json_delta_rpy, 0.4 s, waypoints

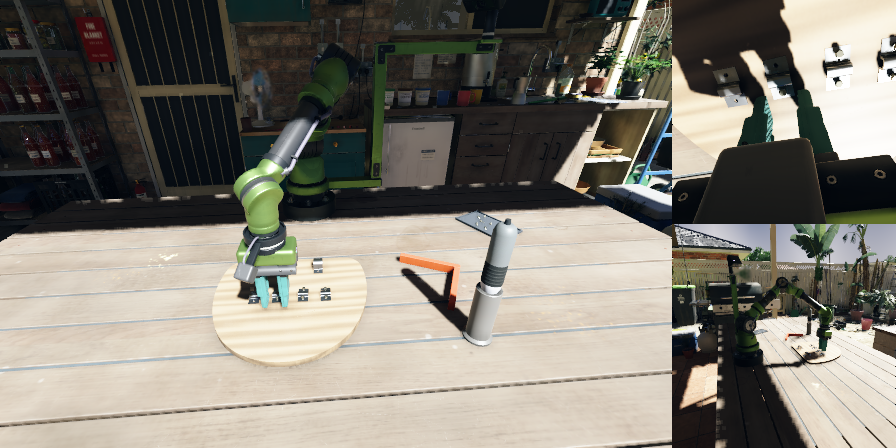R 450 -60 31, -5 0 -100, 3 100 0, 26. Camera 906 29 422, -88 5 -47, 7 100 -2

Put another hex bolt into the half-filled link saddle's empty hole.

{"arm": {"position": {"x": -7.5, "y": 17.7, "z": 30.7}, "rotation": {"roll": 1.5, "pitch": 4.0, "yaw": 3.9}}}
